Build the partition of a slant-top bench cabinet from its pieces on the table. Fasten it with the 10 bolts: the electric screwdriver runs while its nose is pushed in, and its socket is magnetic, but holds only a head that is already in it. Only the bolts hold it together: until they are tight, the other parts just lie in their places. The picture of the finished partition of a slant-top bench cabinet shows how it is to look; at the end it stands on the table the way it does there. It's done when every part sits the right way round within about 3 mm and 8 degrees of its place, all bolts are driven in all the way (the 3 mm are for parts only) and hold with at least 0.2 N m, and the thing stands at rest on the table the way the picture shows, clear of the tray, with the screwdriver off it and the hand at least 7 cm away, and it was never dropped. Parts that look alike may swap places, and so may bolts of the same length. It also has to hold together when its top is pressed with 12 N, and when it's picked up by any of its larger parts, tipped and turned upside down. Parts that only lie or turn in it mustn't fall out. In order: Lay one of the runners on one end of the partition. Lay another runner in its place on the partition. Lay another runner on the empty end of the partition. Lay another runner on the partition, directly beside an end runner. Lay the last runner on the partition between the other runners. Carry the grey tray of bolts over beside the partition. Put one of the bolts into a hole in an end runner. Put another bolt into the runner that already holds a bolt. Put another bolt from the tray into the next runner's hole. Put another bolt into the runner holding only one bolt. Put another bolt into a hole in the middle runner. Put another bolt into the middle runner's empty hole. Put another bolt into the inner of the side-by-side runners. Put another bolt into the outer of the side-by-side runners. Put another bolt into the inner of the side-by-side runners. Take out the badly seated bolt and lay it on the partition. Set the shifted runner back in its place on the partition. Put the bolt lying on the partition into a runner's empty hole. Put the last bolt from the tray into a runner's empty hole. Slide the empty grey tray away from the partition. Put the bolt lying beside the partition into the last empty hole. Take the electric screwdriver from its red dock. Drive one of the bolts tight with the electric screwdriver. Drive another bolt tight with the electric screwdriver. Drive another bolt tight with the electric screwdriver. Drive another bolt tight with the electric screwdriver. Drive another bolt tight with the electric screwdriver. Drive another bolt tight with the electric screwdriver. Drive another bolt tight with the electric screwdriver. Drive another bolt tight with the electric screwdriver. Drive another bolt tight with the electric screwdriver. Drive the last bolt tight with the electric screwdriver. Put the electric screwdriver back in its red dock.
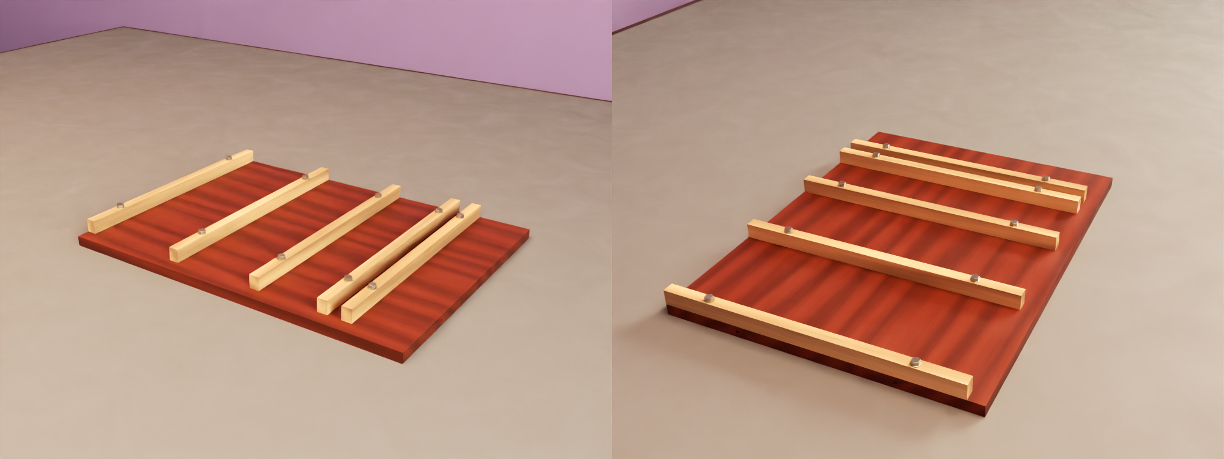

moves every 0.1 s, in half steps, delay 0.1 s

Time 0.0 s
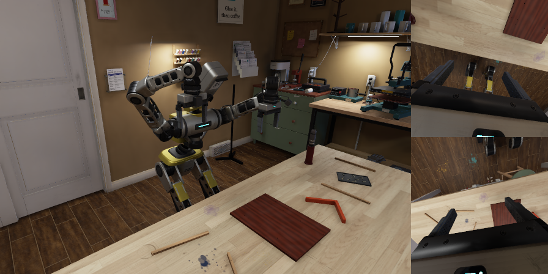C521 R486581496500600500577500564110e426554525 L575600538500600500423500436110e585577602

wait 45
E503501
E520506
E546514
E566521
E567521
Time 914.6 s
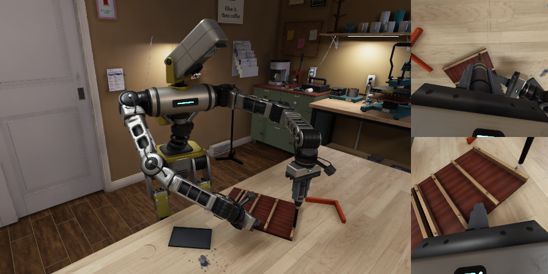C521 R550664450567562542554499416000e453609459 L581628437500600500409500458029e580572509

L500510500
L499508498
L500510500
L500510500
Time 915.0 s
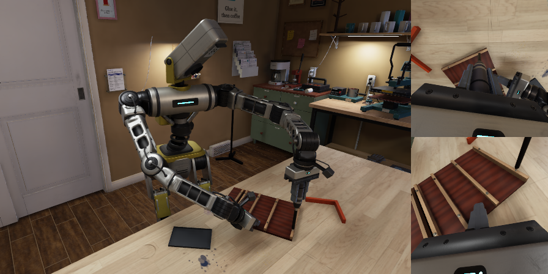C521 R550664450567562542554499416000e453609459 L581630438500600500409500458029e580573510

L500514500
L500516500
L500518500
L502516499
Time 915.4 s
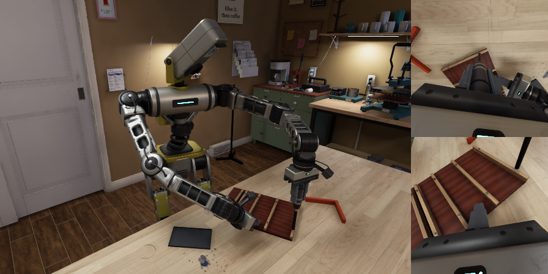C521 R550664450567562541554498416000e453609459 L580631438500600500409500458029e581574510

hold
hold
L501512497
L501514497
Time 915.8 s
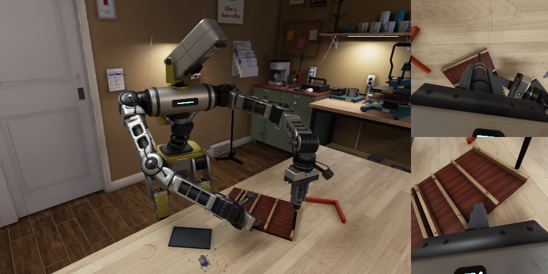C521 R550664450567562541554498416000e453609459 L581631438500600500409500458029e580574510

hold
L500514500
hold
hold
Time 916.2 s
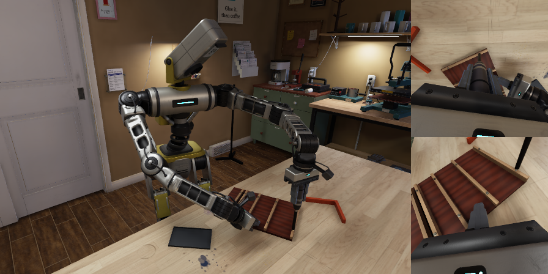C521 R550664450567562541554498416000e453609459 L580631438501600500409501458029e580574509

hold
hold
hold
hold
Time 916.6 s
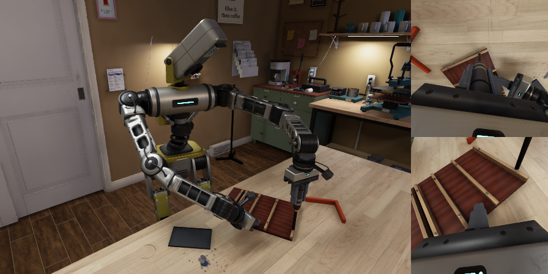C521 R550664450567562541554498416000e453609459 L580631438501600500409501458029e580574509

hold
hold
hold
hold
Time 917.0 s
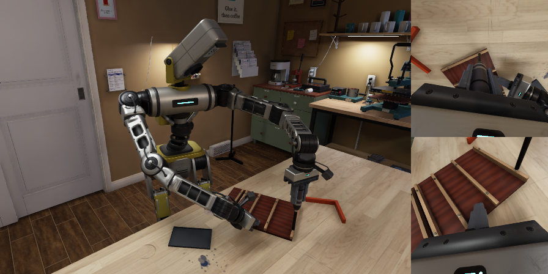C521 R550664450567562541554498416000e453609459 L580632438501600500409501458029e580574509

hold
L502514499
hold
L502514499
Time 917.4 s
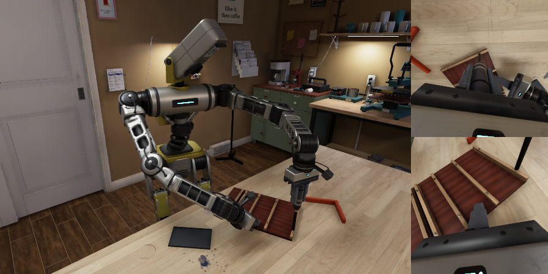C521 R550664450567562541554498416000e453609459 L580632438500600500409500458029e580574509

hold
hold
hold
hold
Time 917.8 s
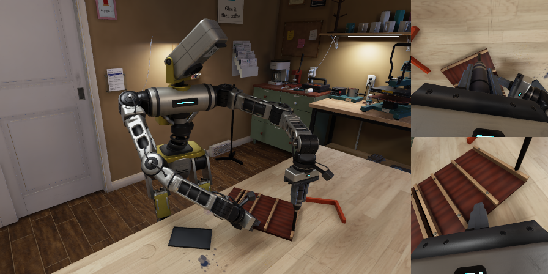C521 R550664450567562541554498416000e453609459 L581632438500600500409500458029e580574509

L500514500
hold
hold
hold
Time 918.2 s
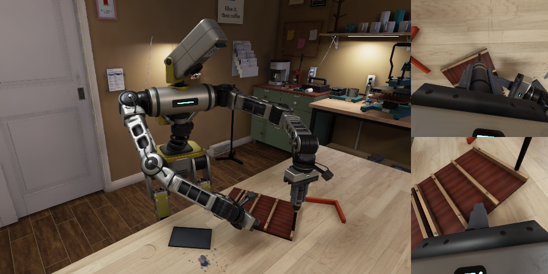C521 R550664450567562541554498416000e453609459 L580632438501600500409500458029e580574509

hold
hold
hold
L500514500
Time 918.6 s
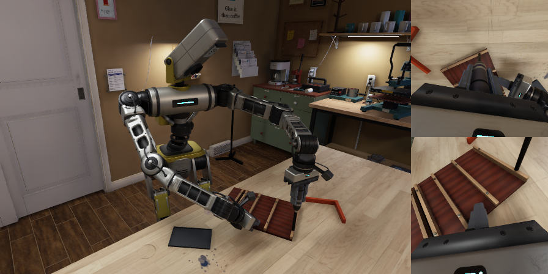C521 R550664450567562541554499416000e453609459 L580632438501600500409500458029e580574509

hold
hold
hold
L501512502
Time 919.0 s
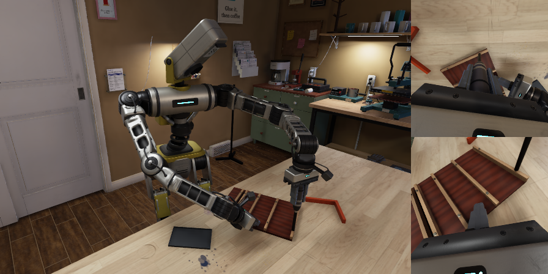C521 R550664450567562541554498416000e453609459 L580632438501600500409501458029e580575509

hold
hold
hold
L502512499
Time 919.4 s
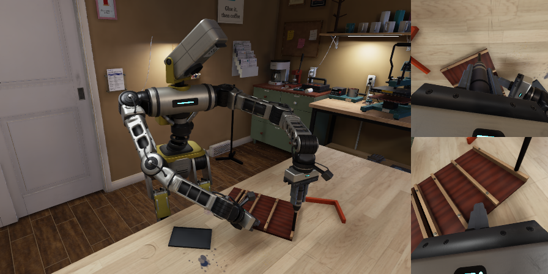C521 R550664450567562541554499416000e453609459 L580632438500600499409500458029e580575510

hold
hold
hold
hold
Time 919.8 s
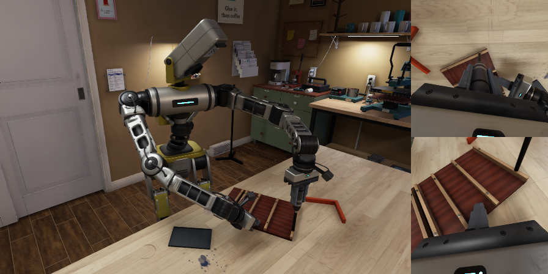C521 R550664450567562541554499416000e453609459 L581632438500600500409500458029e580575510

L503512501
L502512499
hold
L500512500
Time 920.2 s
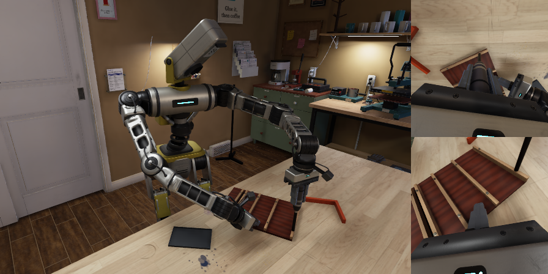C521 R550664450567562541554498416000e453609459 L581633438500600500409500458029e580575509

hold
hold
hold
L501514502
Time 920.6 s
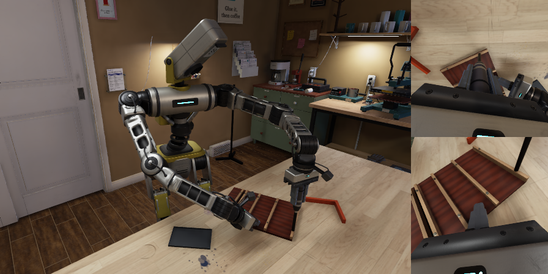C521 R550664450567562541554499416000e453609459 L581633438500600500409500458029e580575510

hold
hold
hold
hold
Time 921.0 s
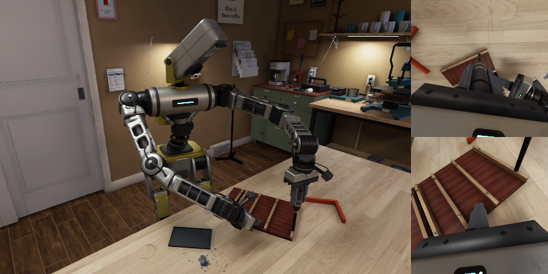C521 R550664450567562541554498416000e453609459 L581633438500600499409500458029e580575510

hold
hold
hold
hold
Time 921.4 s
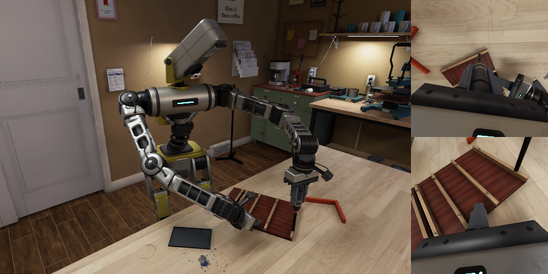C521 R550664450567562541554498416000e453609459 L581633438500600499409500458029e580575510

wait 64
L502512499
L502504499
L500496500
L501482502
L502464504501498502500
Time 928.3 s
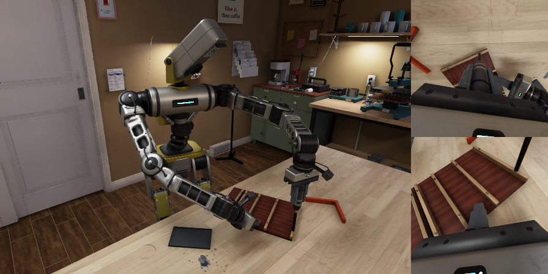C521 R550664450567562542554499416000e453609459 L581632438500600500409500458029e580574510

R491520500 L507450514501492502500
R491514500 L516456528500486500500
R494500501 L527468551500476500500
R494482501 L535478572500468500500
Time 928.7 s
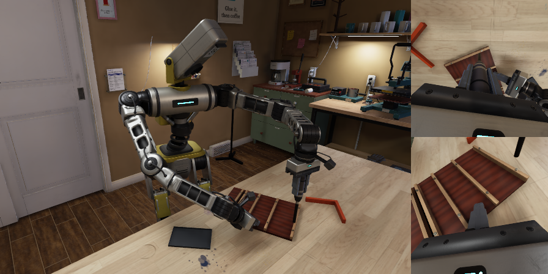C521 R550664449566562541554499416000e453609459 L582623441500600500412500453029e584571513

R492458502497500504500 L541484587501462502500
R484446499498500505500 L544484594501458502500
R466444494495500509500 L548486597500456500500
R446446489493500512514 L550488598502456499500
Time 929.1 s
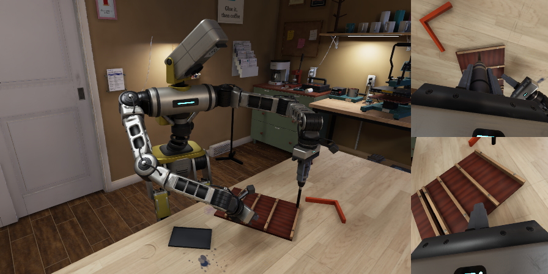C521 R548657450564565541554500416000e447607455 L591619459500600499428499430029e593570531

R427450487490500516509 L546486598503458501500
R414454484487498520505 L542484595501458502500
R406454481488498521500 L540486596500458500500
R404456478488500521507 L540486596500458500500
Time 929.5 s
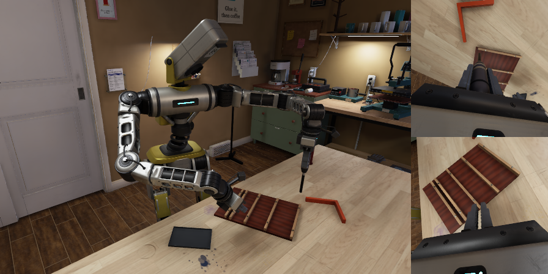C521 R533646447556575535554499416014e432601446 L601616480500600500455499411029e597568552

R404456478486500522500 L543484597500456500500
R403454479486498522504 L548484597500456500500
R402454481486498522500 L547486595501458502500
R401454484487500524500 L546486593503458501500
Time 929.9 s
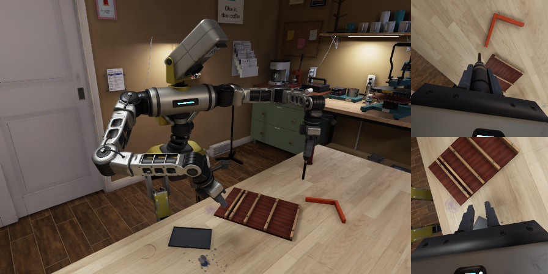C521 R512636442543586526554499416025e417592440 L611613502500600499486499401029e595565572

R400452487487500524500 L549486594502458499500
R401450489486498522500 L549486596500458500500
R401448489486498522500 L547486595500456500500
R403448488487500524500 L544488594500456500500e472494552
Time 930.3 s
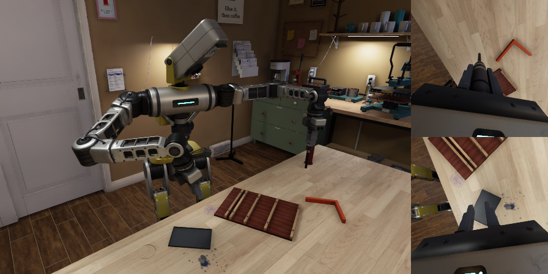C521 R488624439526595515554499416025e401580439 L622610525499600499522499403029e588560590

R402450481487500524500 L541490593500458500500
R402454477487498524500 L541490592500458500500
R407458479488498521500 L542490591502458499500
R421462483491500518500 L545492592502458499500e481498525
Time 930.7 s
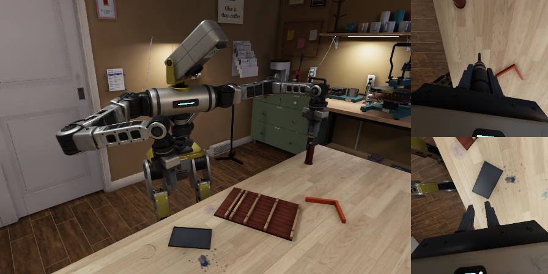C521 R467613435509599505554499416025e390572442 L632608546499600499553499415029e582559599

R444470490494500514500e474476511 L547490591500456500500
R466480494495498509500 L547490591500456500500e491500513
R483490497498498505500 L548490592502458499500
R493498499499500503500 L545490592502458499500
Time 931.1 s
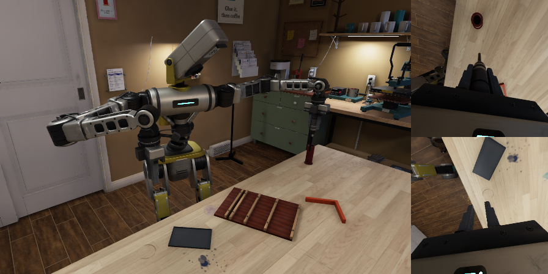C521 R456608433502600500554499416025e386569444 L640606563499600499575500434029e580558602

R499500498 L542488586500462500500
L537486575500466500500
L525488555502476499500
L514494533502484499500
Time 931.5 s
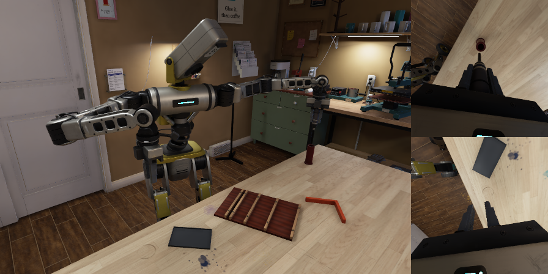C521 R455607433500600500554500416025e385568444 L650604582499600498591500459029e581558601

L505496515
hold
L500498500
hold
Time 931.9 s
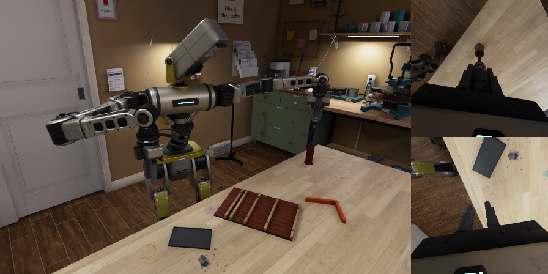C521 R455607433500600500554500416025e386568444 L651603587500600499594500465029e581558601

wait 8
L500500500
L499506498
L497512495
L496518493
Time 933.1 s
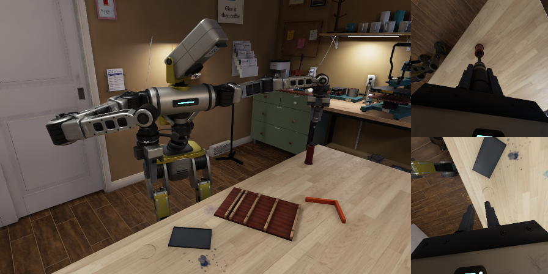C521 R455607433500600500554500416025e386568444 L652604587500600499594500465029e582558600

L498524492
L497528495
L498530496
L500534500
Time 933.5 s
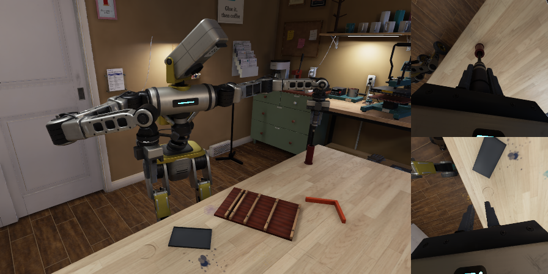C521 R455607433500600500554500416025e386568444 L651609585500600499594500465029e581558601

L501540502e502512499
L501546502
R500500500 L501550502
L501550502
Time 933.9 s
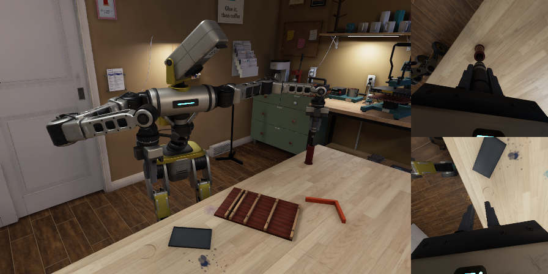C521 R455607433500600500554500416025e386569444 L651620585500600499594500465029e581560601

L500548500
L498540496
L498532496
L497524499
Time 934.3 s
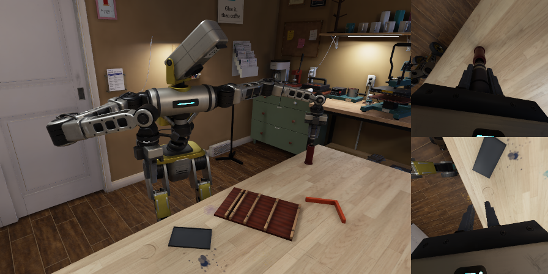C521 R455607433500600500554500416025e386569444 L651629585500600499594500465029e582561600

L498518501
L500512500
L500510500
L499508498
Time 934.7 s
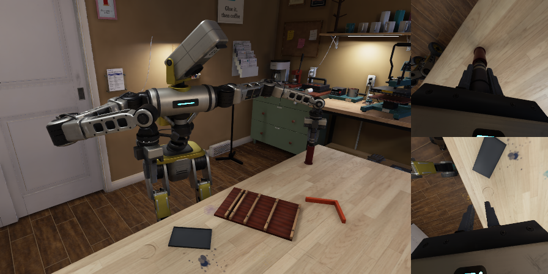C521 R455607433500600500554500416025e386569444 L651634585500600499594500465029e583561599

hold
hold
hold
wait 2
L500498500500500500523
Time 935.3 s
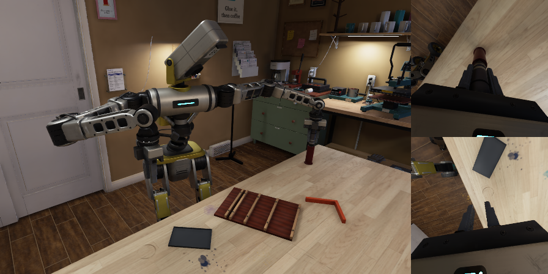C521 R455607433500600500554500416025e386569444 L651635585500600499594500465029e583562599

L500500500
hold
L500502500
hold
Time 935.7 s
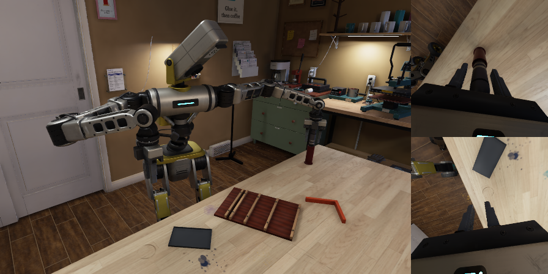C521 R455607433500600500554500416025e386569444 L651635585500600499594500465052e583562599

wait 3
L500498500
L500490500
L499480503
L499462503
L501442502
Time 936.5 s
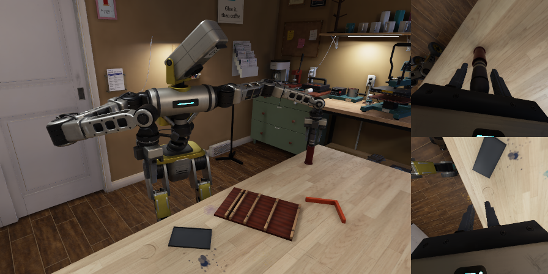C521 R455607433500600500554500416025e386569444 L651632585500600499594500465052e582561600

L499428498e492496511
L496422495
L496426497
L497434499
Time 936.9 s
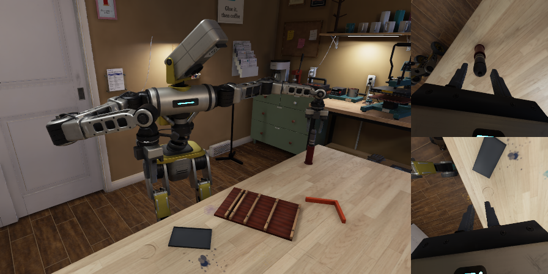C521 R455607433500600500554500416025e386569444 L651616585500600499594499465052e581559602

L499450498
L500468500
L500484500
hold
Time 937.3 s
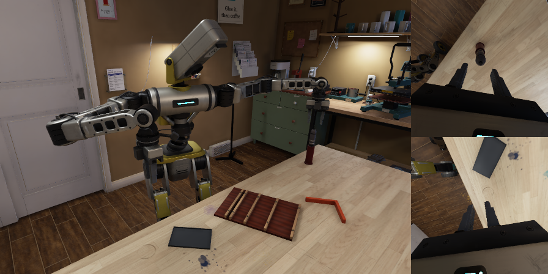C521 R455607433500600500554500416025e386569444 L650607585500600499594500465052e581558602

hold
hold
hold
hold
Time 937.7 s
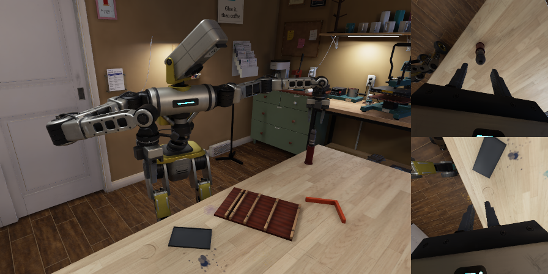C521 R455607433500600500554500416025e386569444 L650606584500600499594500465052e581558601

hold
hold
hold
hold
